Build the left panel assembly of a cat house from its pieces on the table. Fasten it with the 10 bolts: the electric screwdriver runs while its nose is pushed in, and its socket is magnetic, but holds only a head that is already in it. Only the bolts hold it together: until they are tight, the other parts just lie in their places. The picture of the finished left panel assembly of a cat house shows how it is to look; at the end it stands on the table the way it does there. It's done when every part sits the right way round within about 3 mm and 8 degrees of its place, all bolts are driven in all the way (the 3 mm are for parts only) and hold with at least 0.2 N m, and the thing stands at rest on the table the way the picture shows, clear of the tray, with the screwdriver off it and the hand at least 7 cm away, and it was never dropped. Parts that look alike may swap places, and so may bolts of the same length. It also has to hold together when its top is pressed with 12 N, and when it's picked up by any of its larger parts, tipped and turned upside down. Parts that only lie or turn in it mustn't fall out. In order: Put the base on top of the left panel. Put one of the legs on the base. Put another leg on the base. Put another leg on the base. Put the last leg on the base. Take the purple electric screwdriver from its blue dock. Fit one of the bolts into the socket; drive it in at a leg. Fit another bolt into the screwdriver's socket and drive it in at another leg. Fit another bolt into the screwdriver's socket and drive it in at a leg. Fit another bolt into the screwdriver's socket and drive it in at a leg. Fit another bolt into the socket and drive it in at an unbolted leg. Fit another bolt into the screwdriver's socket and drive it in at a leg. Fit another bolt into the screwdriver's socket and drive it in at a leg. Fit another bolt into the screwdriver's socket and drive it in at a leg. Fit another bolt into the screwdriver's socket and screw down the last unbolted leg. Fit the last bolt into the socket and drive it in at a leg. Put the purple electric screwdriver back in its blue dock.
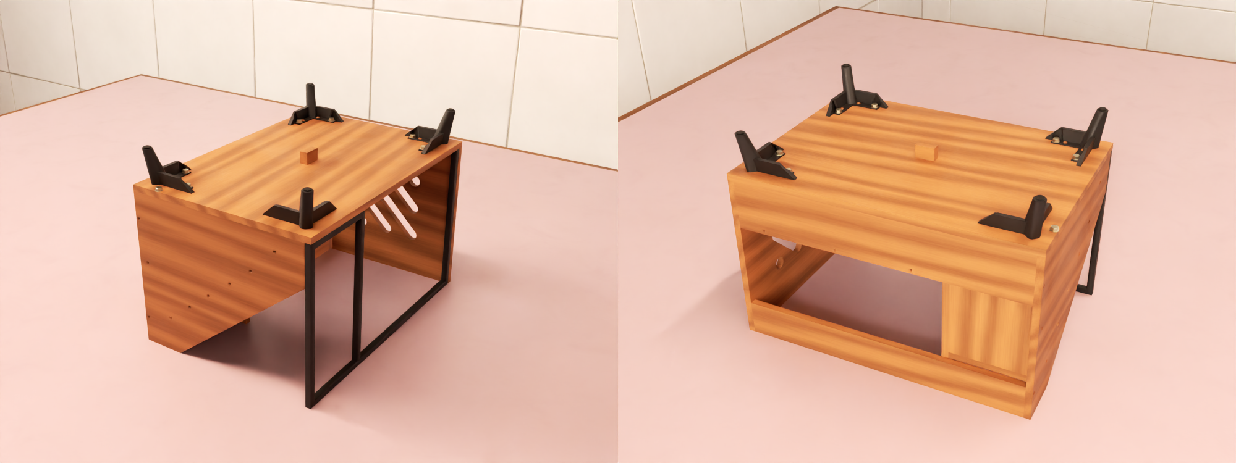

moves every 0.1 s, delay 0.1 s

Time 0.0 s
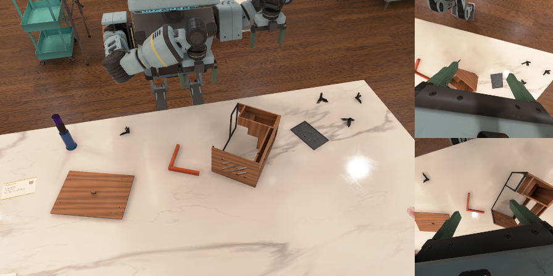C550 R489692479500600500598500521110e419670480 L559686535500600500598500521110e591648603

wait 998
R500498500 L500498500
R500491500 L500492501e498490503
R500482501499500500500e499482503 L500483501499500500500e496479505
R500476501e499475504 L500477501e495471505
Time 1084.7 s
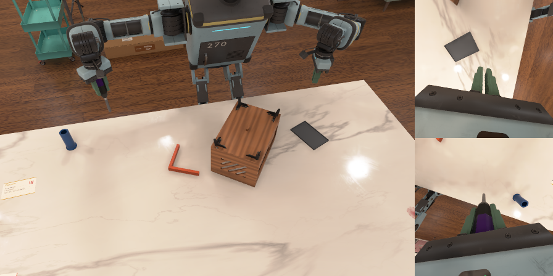C550 R390702480501600501430501428029e378677549 L611714511500600500506500600007e658685567

R450506490
R451506489499500501500e502496495
R451508487
R452508487
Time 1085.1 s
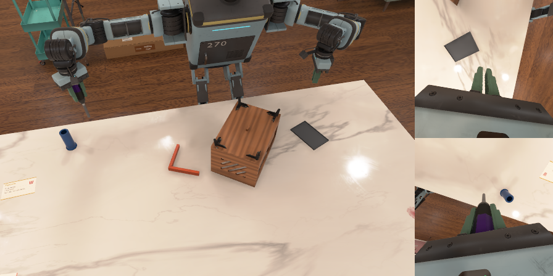C550 R368706475501600500430501428029e378676547 L611714511500600500506500600007e658684568

R452507486
R456504486
R462503488e514491472
R471502491 Le500500500
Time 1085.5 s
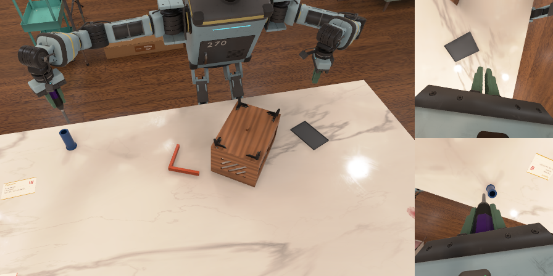C550 R349709470501600501430501428029e383674536 L611714511500600500506500600007e657683568

R481501493
R490501495
hold
hold
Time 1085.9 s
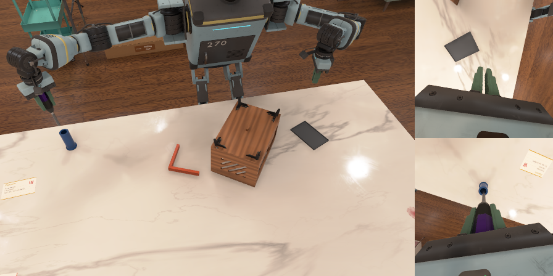C550 R343709469500600500430500428029e387672529 L611714511500600500506500600007e658684568

hold
hold
hold
hold
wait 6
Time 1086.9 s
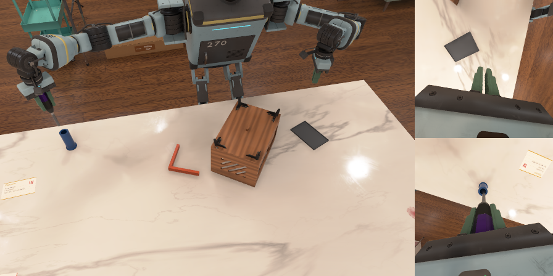C550 R343709469500600500430500428029e387672529 L611714511500600500506500600007e658684568

R500499500
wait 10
R500501500
R501505501
R501511501
R501517501
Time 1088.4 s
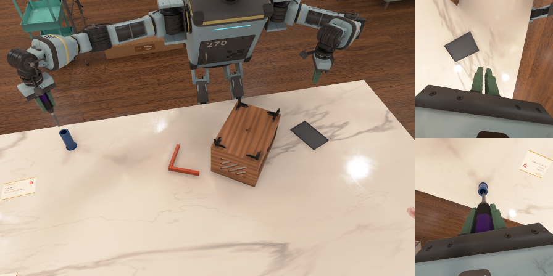C550 R343711469500600500430500428029e386674531 L611714511500600500506500600007e658684568

R500525502
R500532502
R500535502
R500535501
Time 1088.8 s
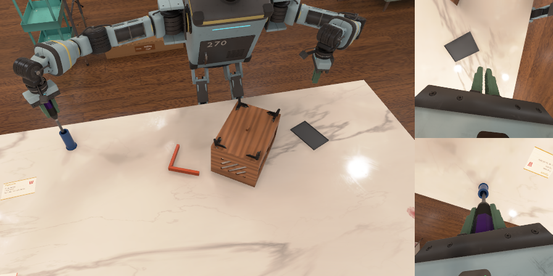C550 R343721469500600500430500428029e384677534 L611714511500600500506500600007e658684568

R500533501
R502529500
R502522500e499502502
R500513500
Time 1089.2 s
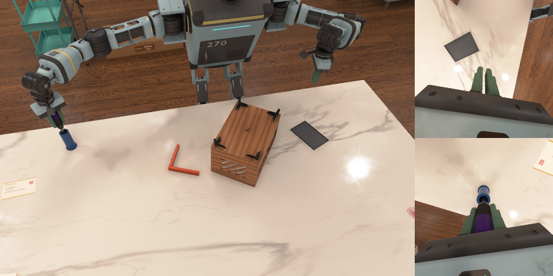C550 R344736469500600500430500428029e383682536 L611714511500600500506500600007e658684568

R499505500
R500501500
hold
hold
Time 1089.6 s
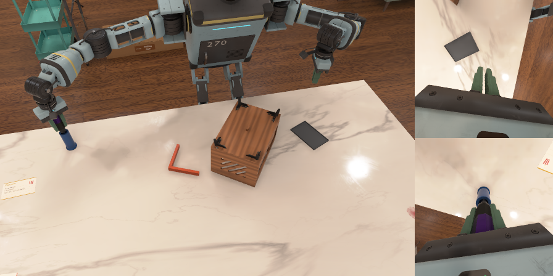C550 R344740469500600500430500428029e383682535 L611714511500600500506500600007e658684568

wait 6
R500500500
R500501500
R500503500
R501504501
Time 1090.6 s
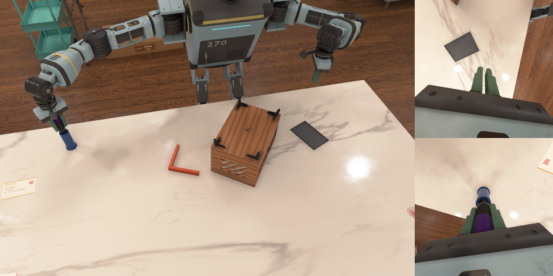C550 R344740469500600500430500428029e383682535 L611714511500600500506500600007e658684568

R501504501
R500504500
R500504499
R500504500
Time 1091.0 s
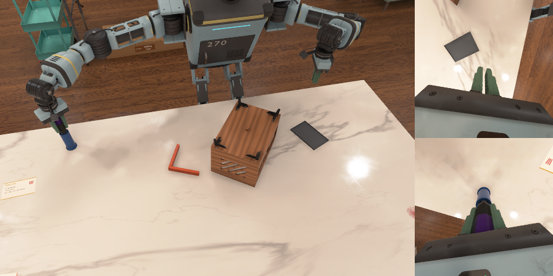C550 R344742469500600500430500428029e383682535 L611714511500600500506500600007e658684568

hold
R499502501
hold
R500499500
hold
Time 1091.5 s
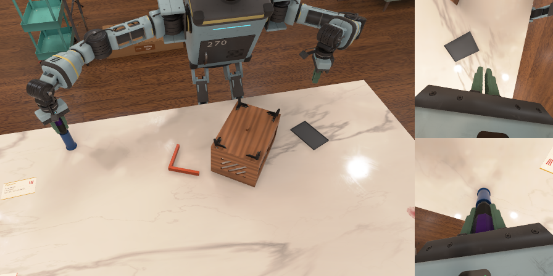C550 R344743469500600500430500428029e383683535 L611714511500600500506500600007e658684568

hold
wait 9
R499500501500500500523
hold
hold
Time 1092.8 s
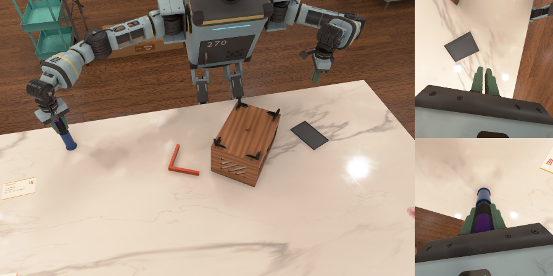C550 R344743469500600500430500428031e383683535 L611714511500600500506500600007e658684568

hold
R500498500
R501493500
R501485500
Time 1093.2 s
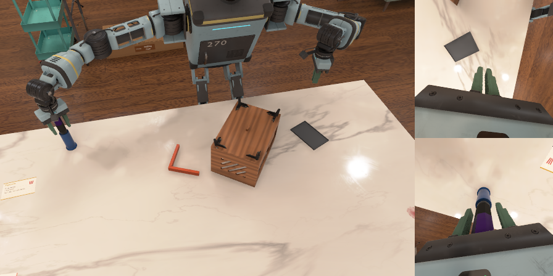C550 R344743469500600500430500428052e383683535 L611714511500600500506500600007e657684568

R501476499
R500467499
R500459498
R500457498
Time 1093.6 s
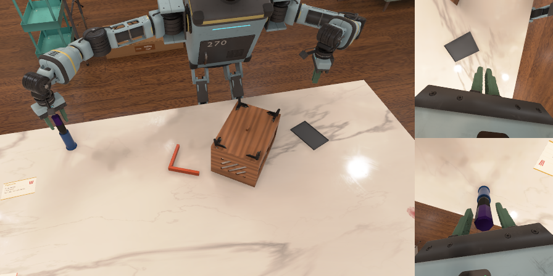C550 R344733469500600500430500428052e383680536 L611714511500600500506500600007e658684568

R500463498
R499472499
R500481500
R500489501
